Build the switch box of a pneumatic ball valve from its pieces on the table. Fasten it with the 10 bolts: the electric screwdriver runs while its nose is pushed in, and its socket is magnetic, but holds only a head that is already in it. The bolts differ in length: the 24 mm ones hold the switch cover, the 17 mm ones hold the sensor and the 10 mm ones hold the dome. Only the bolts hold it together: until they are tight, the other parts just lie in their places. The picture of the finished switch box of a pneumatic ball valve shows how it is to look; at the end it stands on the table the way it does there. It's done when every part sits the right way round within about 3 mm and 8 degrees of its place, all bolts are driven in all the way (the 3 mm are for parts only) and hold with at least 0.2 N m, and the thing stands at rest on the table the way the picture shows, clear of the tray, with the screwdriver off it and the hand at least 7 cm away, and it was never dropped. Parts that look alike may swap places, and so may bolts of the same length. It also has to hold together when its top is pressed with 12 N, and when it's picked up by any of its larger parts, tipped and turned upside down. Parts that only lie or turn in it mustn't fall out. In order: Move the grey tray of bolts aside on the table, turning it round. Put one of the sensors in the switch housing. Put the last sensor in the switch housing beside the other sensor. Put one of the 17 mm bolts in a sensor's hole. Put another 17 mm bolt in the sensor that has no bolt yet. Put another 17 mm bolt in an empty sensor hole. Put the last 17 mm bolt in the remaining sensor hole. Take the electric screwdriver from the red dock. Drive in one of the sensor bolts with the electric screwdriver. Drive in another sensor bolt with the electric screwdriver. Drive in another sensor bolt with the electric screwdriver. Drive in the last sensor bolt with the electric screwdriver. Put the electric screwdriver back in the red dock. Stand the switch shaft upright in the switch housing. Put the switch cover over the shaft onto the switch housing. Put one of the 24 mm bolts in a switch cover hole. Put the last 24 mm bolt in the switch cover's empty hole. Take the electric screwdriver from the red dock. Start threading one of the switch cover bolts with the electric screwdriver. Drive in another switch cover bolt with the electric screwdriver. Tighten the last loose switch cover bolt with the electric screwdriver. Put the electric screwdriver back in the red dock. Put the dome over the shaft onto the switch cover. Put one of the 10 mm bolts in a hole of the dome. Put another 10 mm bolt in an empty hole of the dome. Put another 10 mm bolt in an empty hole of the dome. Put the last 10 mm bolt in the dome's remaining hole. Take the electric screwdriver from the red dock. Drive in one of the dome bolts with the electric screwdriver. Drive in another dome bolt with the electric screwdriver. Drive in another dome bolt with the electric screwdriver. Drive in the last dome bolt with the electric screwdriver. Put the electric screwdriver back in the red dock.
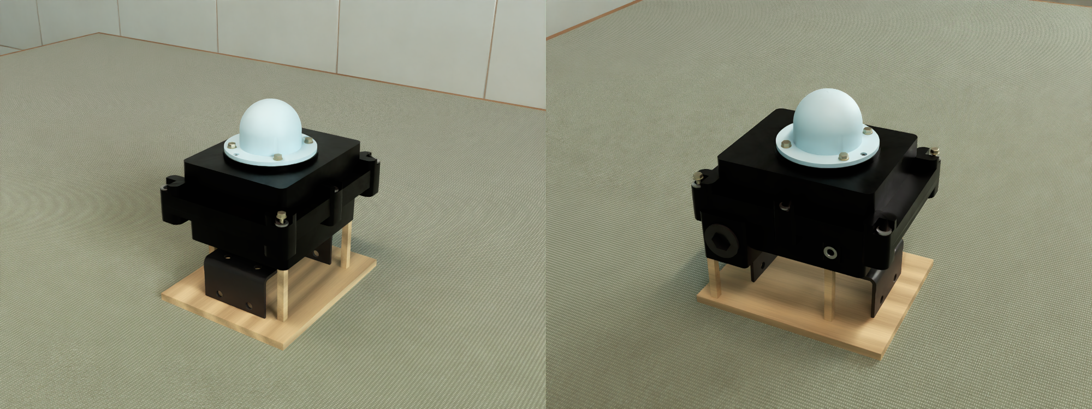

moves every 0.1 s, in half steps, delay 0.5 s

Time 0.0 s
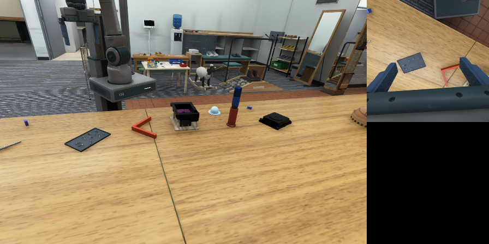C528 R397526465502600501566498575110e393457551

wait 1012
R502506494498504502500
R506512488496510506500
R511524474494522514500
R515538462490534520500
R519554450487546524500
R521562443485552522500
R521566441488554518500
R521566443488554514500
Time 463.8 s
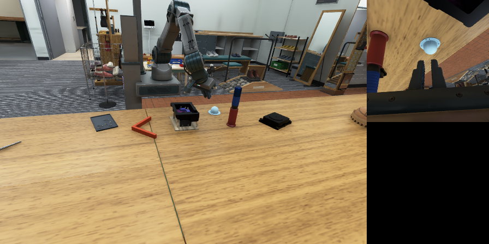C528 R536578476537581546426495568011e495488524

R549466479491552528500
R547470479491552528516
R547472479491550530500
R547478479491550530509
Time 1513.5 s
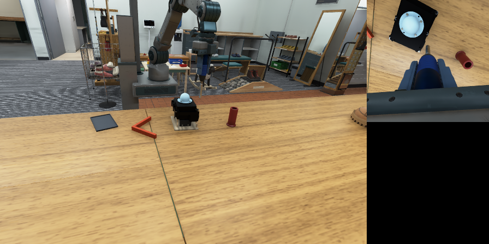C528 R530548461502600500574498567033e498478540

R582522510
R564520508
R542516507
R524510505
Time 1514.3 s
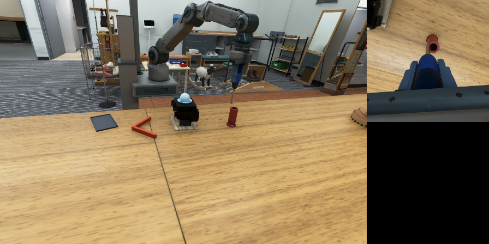C528 R566556464502600500574498567033e516494535

hold
hold
hold
hold
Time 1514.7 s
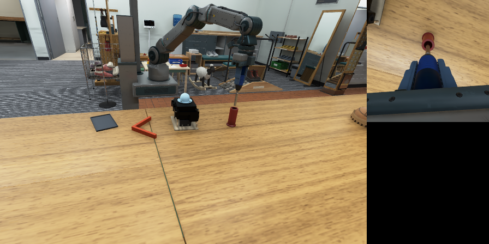C528 R568557465502600500574498567033e516494535

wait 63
R500500500
R502502500
R502508502
R500512502
R500520502
R500526502
R500534502
R500540502
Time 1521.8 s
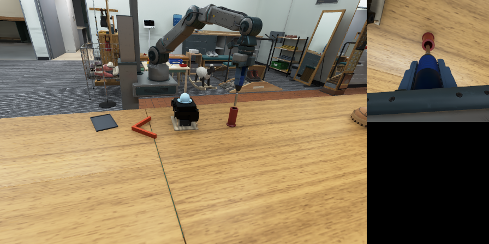C528 R569558465502600500574498567033e517495535

R498546500
R498550500
R500546498
R500540498
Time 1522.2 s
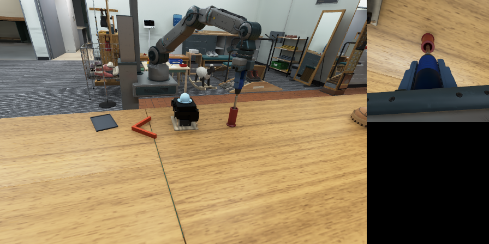C528 R569564465502600500574498567033e517495535

R500530500
R500520500
R500508502
R500502500
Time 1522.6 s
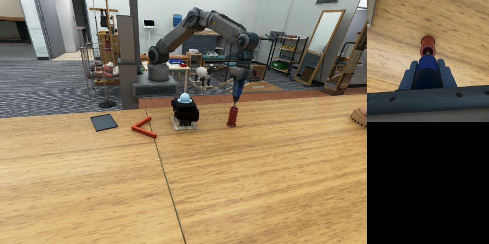C528 R568575465502600500574498567033e519497534

hold
hold
hold
hold
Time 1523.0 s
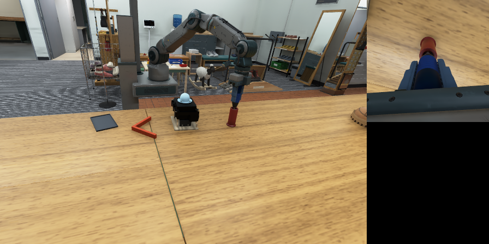C528 R568579465502600500574498567033e519499534

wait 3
R500500502
R498504502
R498508502
R498508500
R500510500
R500510500
R500510502
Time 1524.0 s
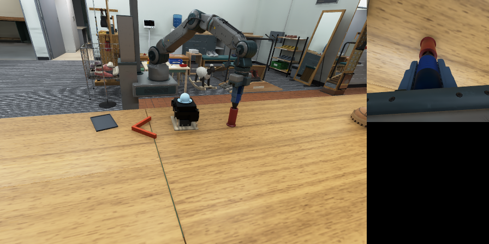C528 R568580465502600500574498567033e520499534

R500510502
R498508502
hold
R500498500
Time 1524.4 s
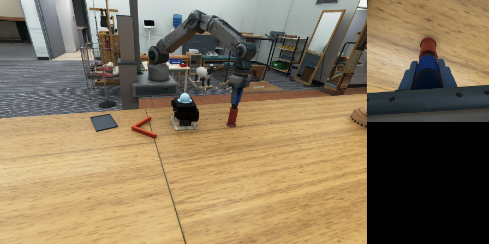C528 R568582465502600500574498567033e520500533

R498498500
hold
hold
hold
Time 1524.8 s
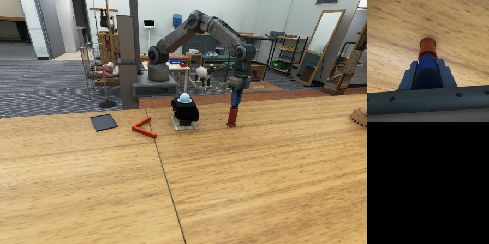C528 R569583465503600500574498567033e520500533

hold
hold
hold
hold
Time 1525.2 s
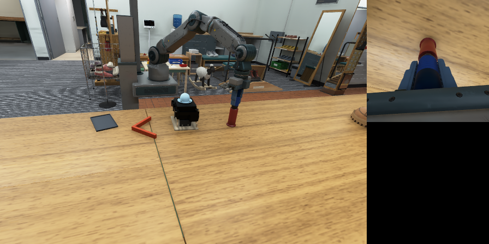C528 R569583465503600500574498567033e520500533

hold
hold
hold
hold
R498500502500500502519
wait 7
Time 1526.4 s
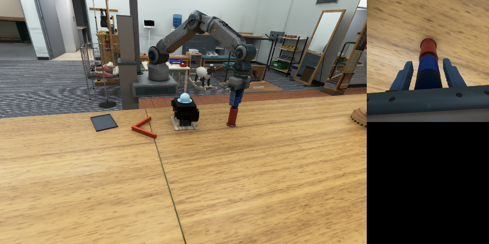C528 R568583465502600500574498567052e520500533

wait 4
R500494500
R500486500
R500472500
R500458500
R500442500
R500428500
R498428500
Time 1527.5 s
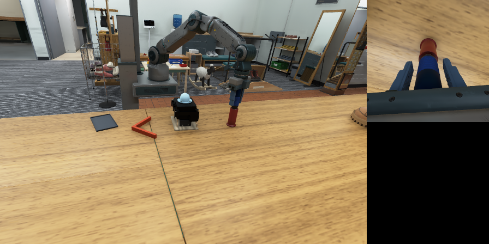C528 R568582465502600500574498567052e520500533

R500434500
R502450500
R502466500
R500482500
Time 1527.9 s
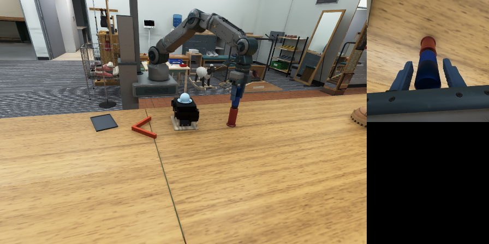C528 R568571465502600500574498567052e518497535

hold
hold
hold
hold
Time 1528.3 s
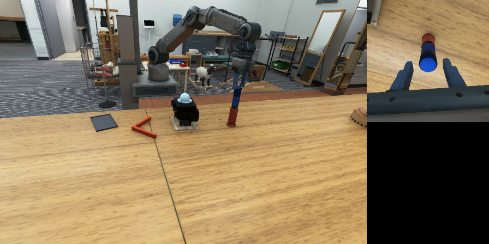C528 R569561465502600500574499567052e517495535

hold
hold
hold
hold
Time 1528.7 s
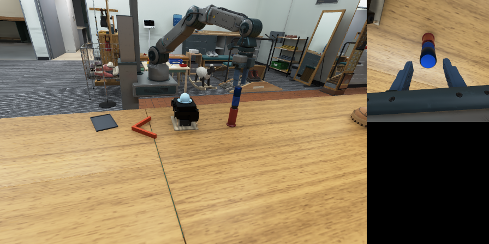C528 R568559465502600500574499567052e517495535

hold
hold
hold
hold
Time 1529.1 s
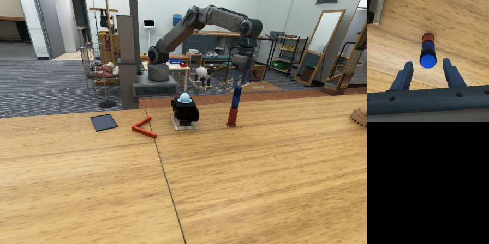C528 R568559465502600500574499567052e517495535

hold
hold
hold
hold
